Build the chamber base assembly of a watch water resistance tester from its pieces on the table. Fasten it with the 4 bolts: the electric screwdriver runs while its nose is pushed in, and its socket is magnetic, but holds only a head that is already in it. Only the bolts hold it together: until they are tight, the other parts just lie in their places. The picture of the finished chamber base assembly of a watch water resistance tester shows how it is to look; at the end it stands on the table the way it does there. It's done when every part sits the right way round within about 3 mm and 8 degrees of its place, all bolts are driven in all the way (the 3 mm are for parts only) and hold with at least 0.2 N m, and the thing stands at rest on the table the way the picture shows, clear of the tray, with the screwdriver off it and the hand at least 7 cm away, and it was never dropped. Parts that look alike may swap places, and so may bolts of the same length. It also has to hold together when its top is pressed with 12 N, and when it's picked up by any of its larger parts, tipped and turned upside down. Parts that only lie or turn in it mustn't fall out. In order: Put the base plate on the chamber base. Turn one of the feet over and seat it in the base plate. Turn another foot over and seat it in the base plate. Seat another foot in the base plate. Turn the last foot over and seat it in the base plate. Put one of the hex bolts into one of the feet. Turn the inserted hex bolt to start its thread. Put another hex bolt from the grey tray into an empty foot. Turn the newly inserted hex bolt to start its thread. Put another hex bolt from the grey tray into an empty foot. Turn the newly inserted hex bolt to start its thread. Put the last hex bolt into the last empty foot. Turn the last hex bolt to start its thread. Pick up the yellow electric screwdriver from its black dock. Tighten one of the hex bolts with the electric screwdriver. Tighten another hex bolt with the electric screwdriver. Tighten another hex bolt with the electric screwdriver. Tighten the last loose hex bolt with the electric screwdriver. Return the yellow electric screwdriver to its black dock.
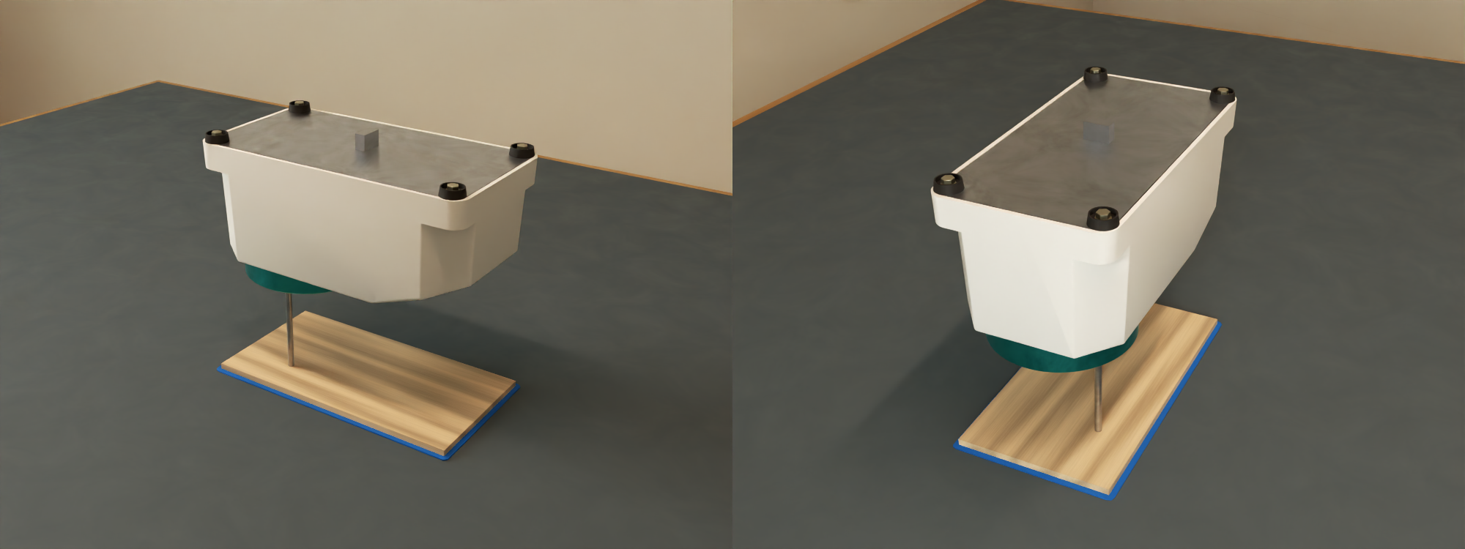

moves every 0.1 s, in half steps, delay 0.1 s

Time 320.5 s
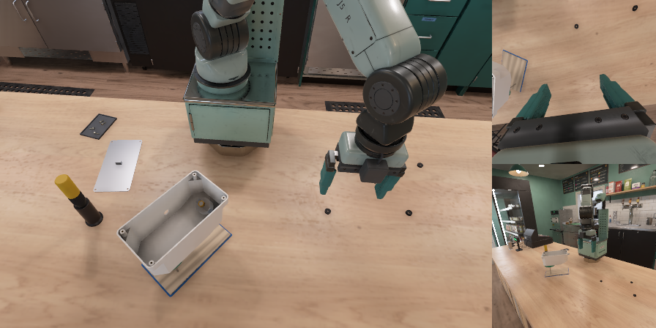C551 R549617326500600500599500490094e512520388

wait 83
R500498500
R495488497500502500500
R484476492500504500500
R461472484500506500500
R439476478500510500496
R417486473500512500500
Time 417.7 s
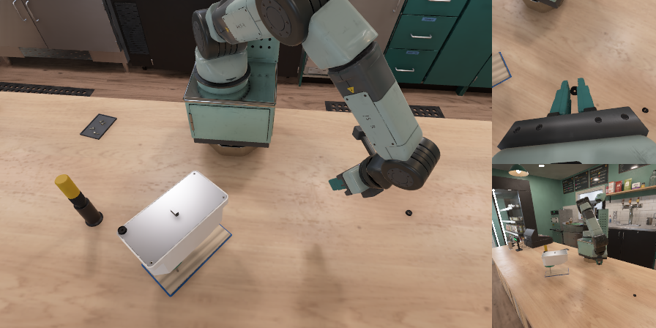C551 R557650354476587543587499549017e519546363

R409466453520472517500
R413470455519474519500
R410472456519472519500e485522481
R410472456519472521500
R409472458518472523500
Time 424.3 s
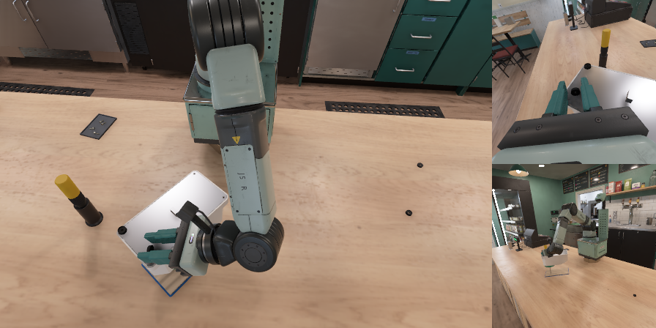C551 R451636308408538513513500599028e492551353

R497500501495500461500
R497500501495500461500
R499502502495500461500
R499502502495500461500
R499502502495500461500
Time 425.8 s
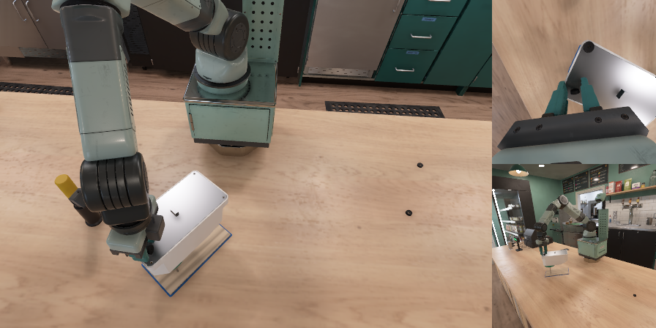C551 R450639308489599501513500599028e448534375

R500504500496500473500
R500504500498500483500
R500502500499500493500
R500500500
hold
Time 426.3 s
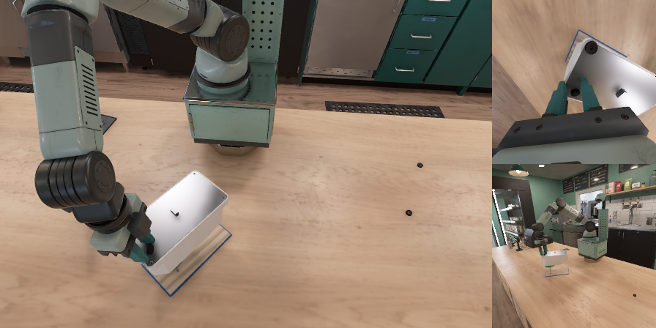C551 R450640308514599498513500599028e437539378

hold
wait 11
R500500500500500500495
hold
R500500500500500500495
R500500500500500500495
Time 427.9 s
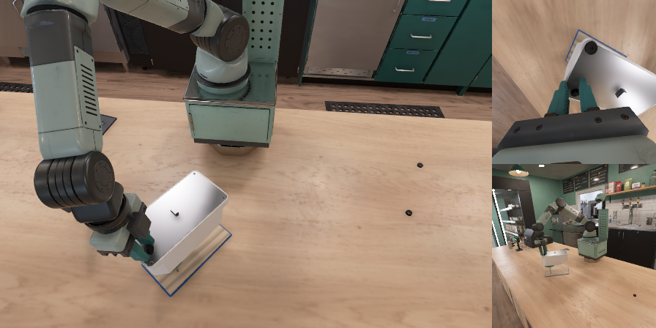C551 R450640308514599498513500599023e437539378

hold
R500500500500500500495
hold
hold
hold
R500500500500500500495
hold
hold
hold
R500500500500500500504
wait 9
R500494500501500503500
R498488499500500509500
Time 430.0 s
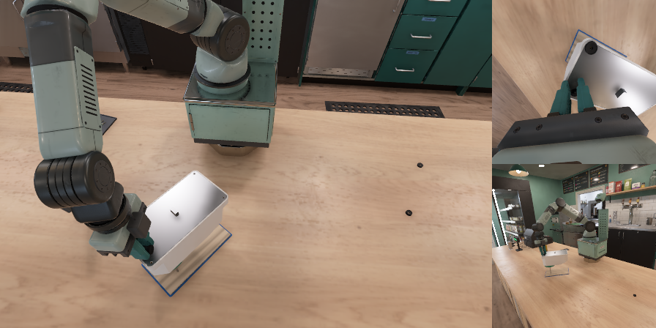C551 R450640308514599498513500599017e437539378

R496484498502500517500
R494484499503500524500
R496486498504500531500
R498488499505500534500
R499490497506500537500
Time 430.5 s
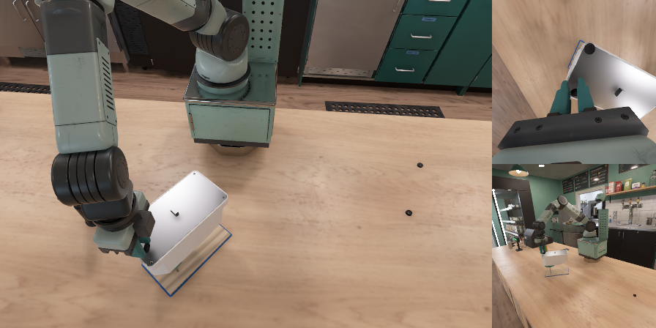C551 R449636308496600500513500599017e446534376

R500492496506500537500
R503494495506500537500
R501498494504500536500
R501498494505500539500
R502498496505500539500
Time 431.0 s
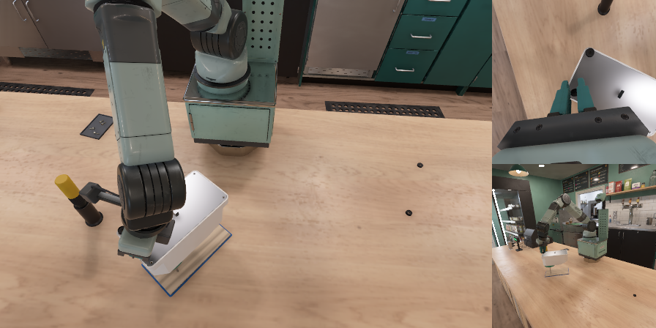C551 R449634307467594505513500599017e462532370

R502498496506500537500
R502498496506500537500
R503498495505500539500
R503498495503498538500
R503498495504498536500
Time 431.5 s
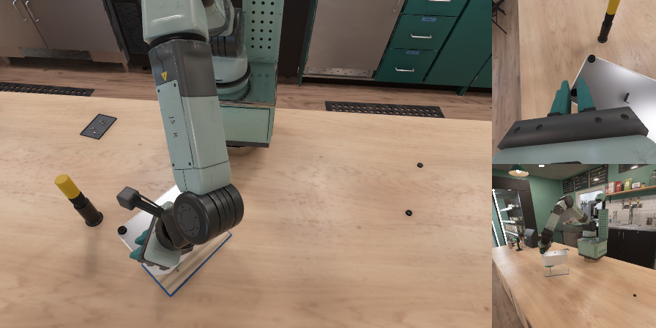C551 R449634305434574509513500599017e477538362

R501496494506500537500
R503498495506500537500
R503498495504500536500
R505500496505500539500
R507500495505500539500
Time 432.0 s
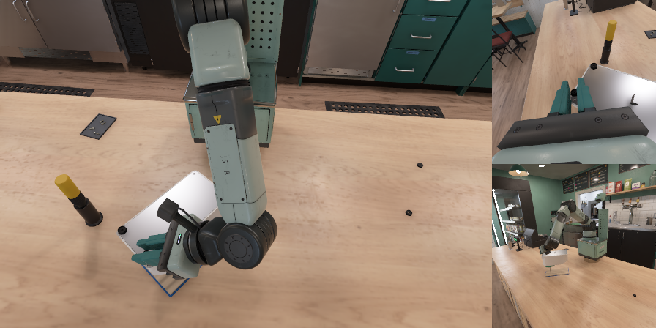C551 R450633304413548511513500599017e489548355

R507500495506500537500
R505500494504500536500e529558479
R505504494504500531500
R506506496504500527500
R504504497502498521500
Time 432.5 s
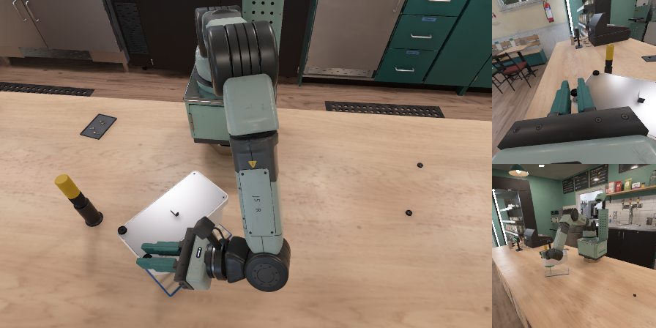C551 R452633302402517513513500599017e499563349

R503504499502498514500
R500502500501500507500
hold
hold
hold
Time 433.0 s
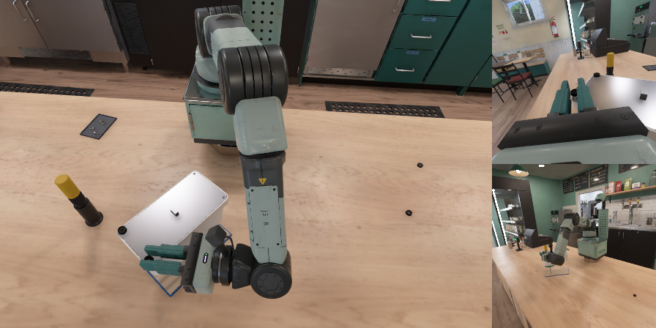C551 R452634302401505512512500599017e502569347

hold
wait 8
R500504500
R500508500
R500510500
R502508501
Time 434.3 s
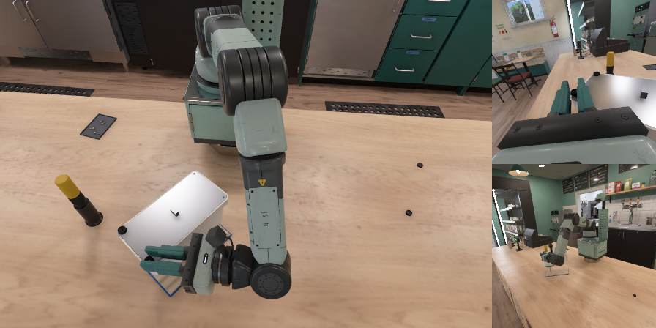C551 R452635302401505512512500599017e502570347

R502508501
R500506500
R500504500
R500504500
R501504498
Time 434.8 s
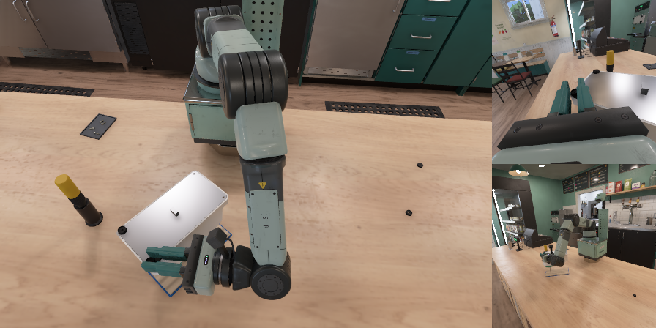C551 R453637302401505512512500599017e502571347

R501504498
R500500500
hold
hold
hold
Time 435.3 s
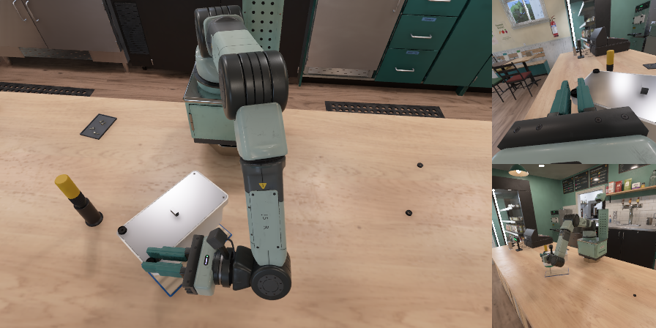C551 R453637302401505512512500599017e502571347

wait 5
R500500500500500500515
R500500500500500500510
hold
hold
hold
hold
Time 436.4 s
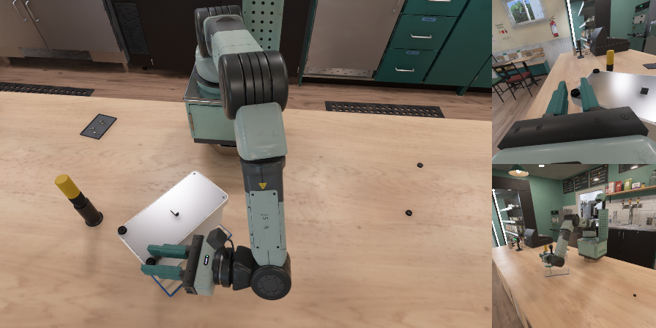C551 R453637302401505512512500599027e502571347

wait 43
R501498498
R503484499
R506470501501500498504
R527462509498502495500
R552462518498504490500
R578474524498504486500
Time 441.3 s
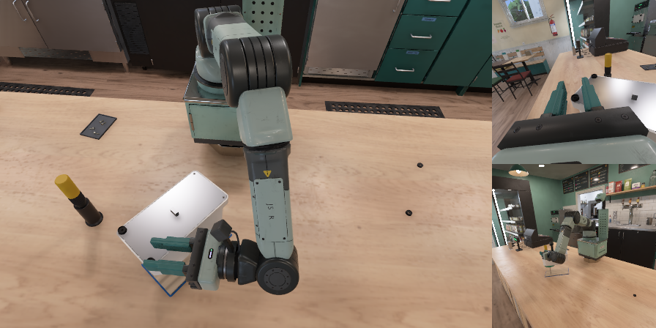C551 R457630303401508513513500599031e503566348

R595486533498504483500
R602500537497506480500
R602508539498508479500
R601514536496508478500
R605516536495508475504
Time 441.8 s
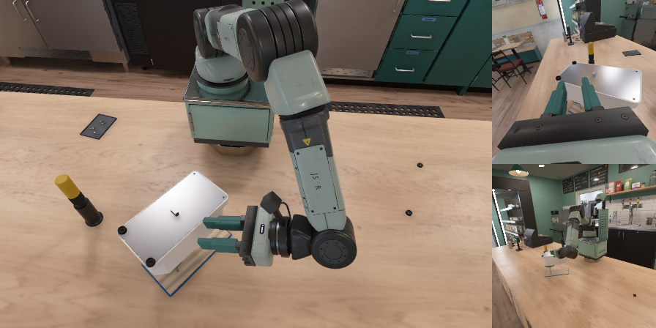C551 R482629312405525517518500598031e511557354

R603518535495508475500e520492513
R608518535494508472503
R604520533494508472500
R608522535492508471500
R606524534493510470500
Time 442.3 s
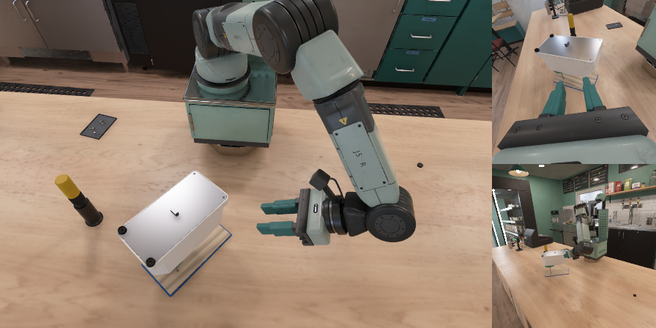C551 R511634322415549521524500597034e518555358

R606524534493508470503
R604524533491508470500
R607524533490510468500
R608526531490510468500
R608530531491508470500
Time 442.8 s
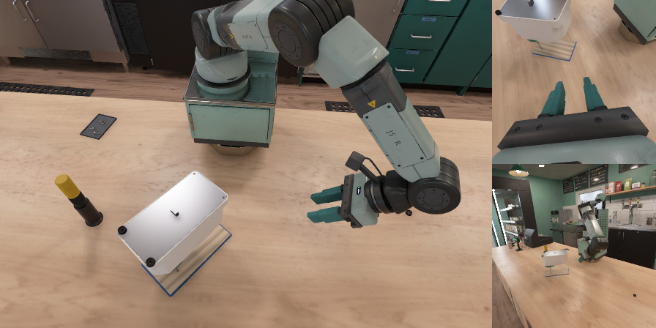C551 R539640331434572522532500595037e524554362

R604532529491508470500e520508506
R603532531489508469504
R603530531489510469500
R603532531488508471505
R605534532488508471500
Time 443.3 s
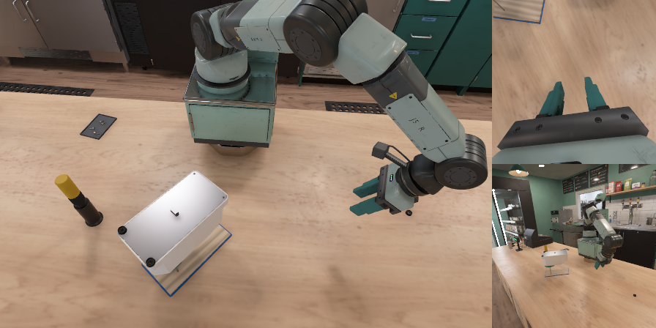C551 R567649339458589518539500592042e531556364

R602536534489508474500
R602538533489508474500
R603542528488506476503
R602548525488506476500
R595552524489506478500
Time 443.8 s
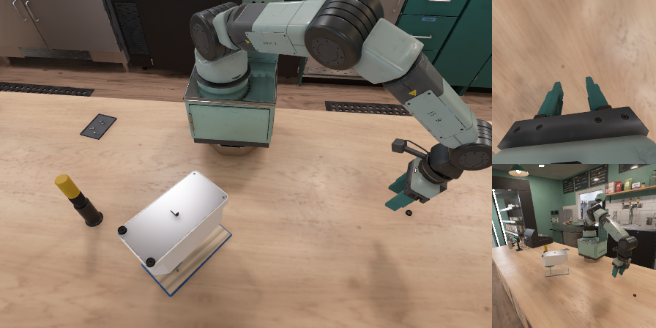C551 R595659348480597510545500589045e540560369

R591558524489506481500e541548517
R583562522489506481500
R567570519490504484500
R549570514493502487504
R529556506496502491500
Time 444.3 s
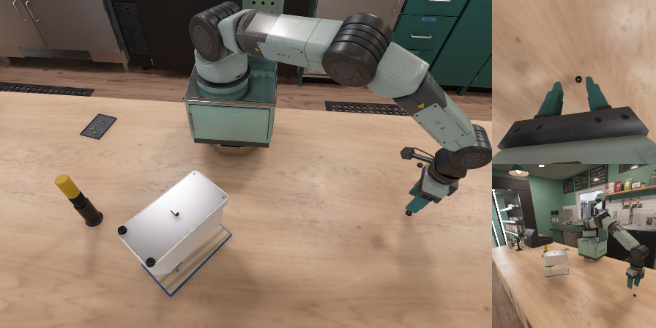C551 R617675354496600502549500587045e551573374

R515542501496502494500
R505524498497502496497
R502510501498500499500
R500500500
R500498500500500500507
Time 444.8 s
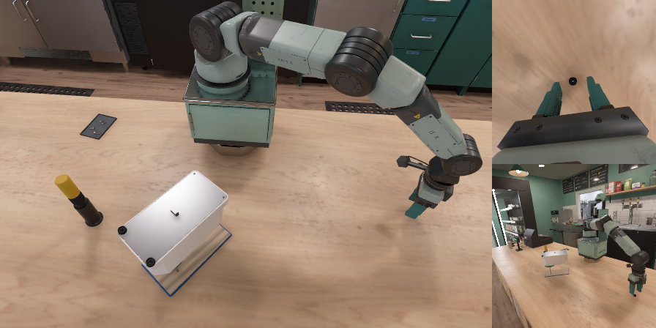C551 R620683355500600500550500586049e554580376

R498498499500500500500
R500500500
hold
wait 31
R500500500500500500495
R499502497
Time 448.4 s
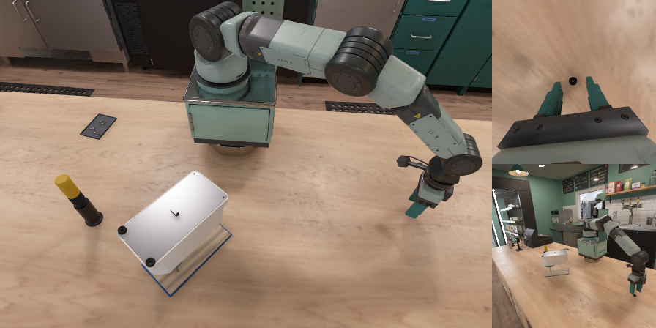C551 R620683355500600500550500586046e554580376

R499508497500500500495
R499510497500500500504
R501510498500498500504
R501510498500498500504
R501510498500500500504
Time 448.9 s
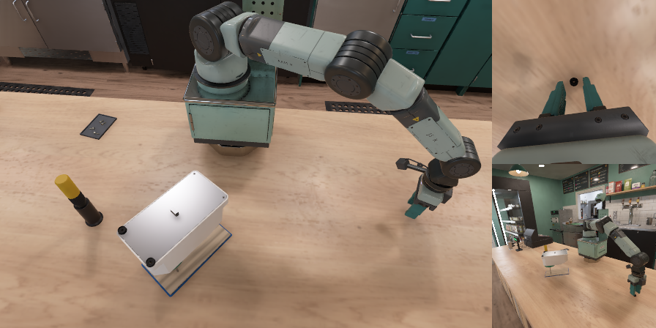C551 R620685354500600500550500587035e555582376

R501510498
R500510500
R500510500
R500510500
R500510500
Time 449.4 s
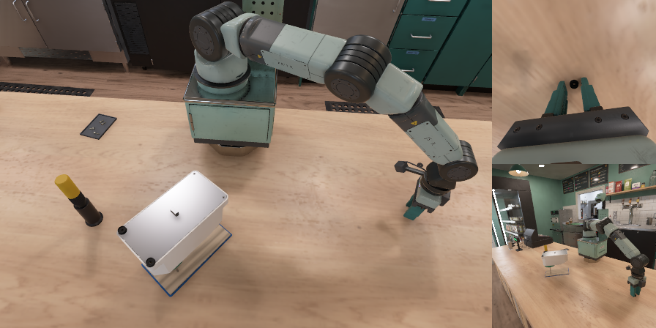C551 R620687354500600500550500587029e555584376

R500508500
hold
R499502502
R499502502
R500504500
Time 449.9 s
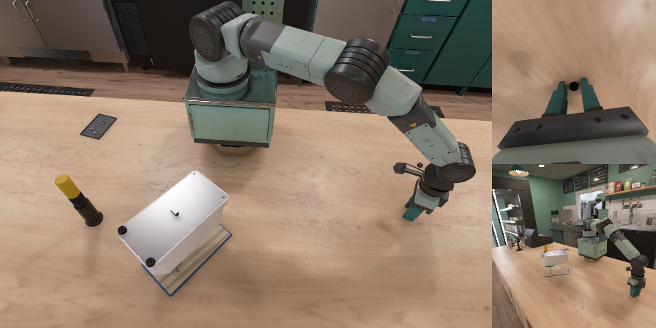C551 R620689354500600500550500587029e555585376

R500504500
R500500500
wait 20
R500500500500500500495
hold
R500500500500500500495
hold
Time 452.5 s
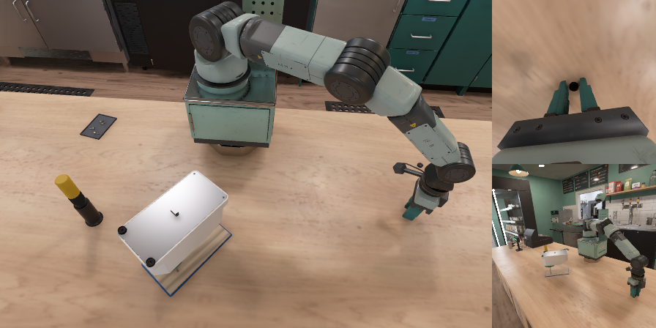C551 R620689354500600500550500587024e555585376

R500500500500500500495
hold
R500500500500500500495
hold
R500500500500500500495
hold
R500500500500500500504
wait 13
R500488500
R501472498
R495448497500504500500
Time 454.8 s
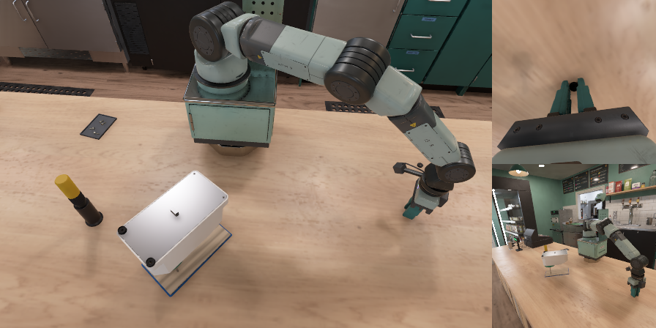C551 R620688354500600500550500587017e555584376

R483428498500508500500
R464416495500512500500
R444416491502514501500
R428420492502516501500
R416426493502518501500
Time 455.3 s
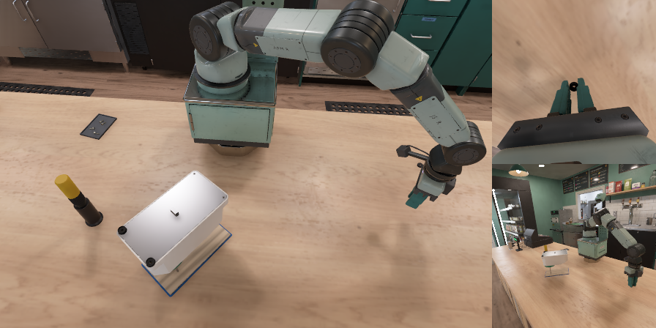C551 R613670353500600500556500583017e548565374

R408436491501520503500
R404444486499522502500
R403452488500524500500
R400456489502524501500
R400460489502524501500
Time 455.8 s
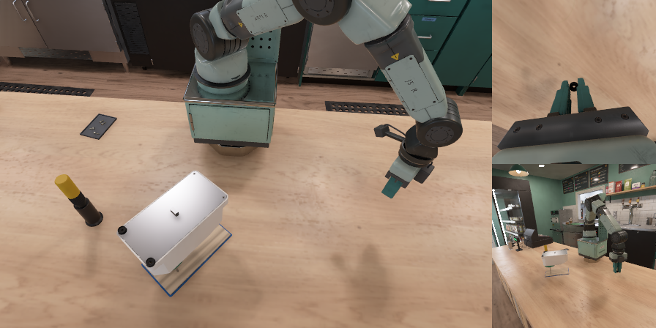C551 R588653350501600499571500570017e531541375

R396462484502526501500
R393464485502526501500e428450513
R395466486499526502500
R395470489499526502500
R397472490502526501500
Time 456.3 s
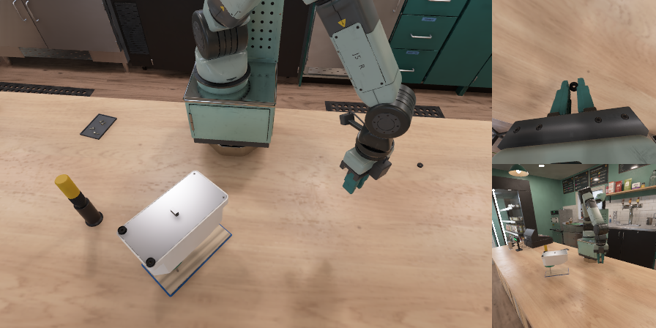C551 R563644347500600500585500553017e512526379

R394474488502526501500
R392474487500524500500
R395476486500524500500
R395478486502524501500
R391480489501522503500
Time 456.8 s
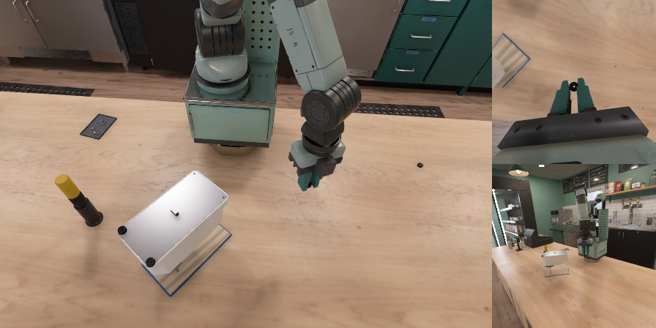C551 R535637344501600500595499532017e496517386

R390484491499520502500
R393486490500520500500
R394488488500518500500
R401492487500516500500
R413500489500512500500
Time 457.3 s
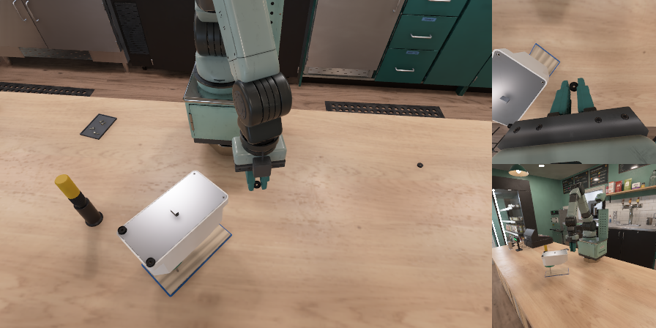C551 R503632340501600500599499511017e484512392

R435510491501508503500
R458518494501506503500
R479516496
hold
R497502501
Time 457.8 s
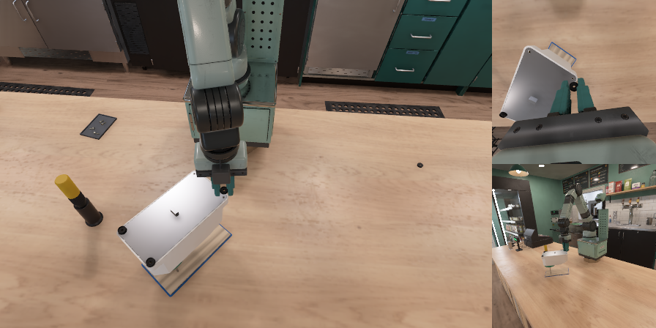C551 R488634338500600500600500504017e478513391

hold
hold
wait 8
R500504500
R500506500
R502508501
